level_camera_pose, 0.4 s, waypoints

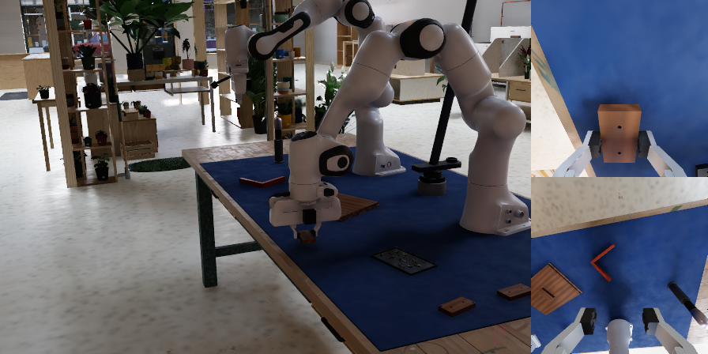R -115 280 2209, 0 100 0, -15 0 99, 50. L 94 569 1484, 0 100 0, 98 0 21, 36. Camera 610, -1 26 97, 100 3 0
R471570802500600500485500599050 L523642621500600500598500521036

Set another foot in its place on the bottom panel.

L522639662500600500598500479030
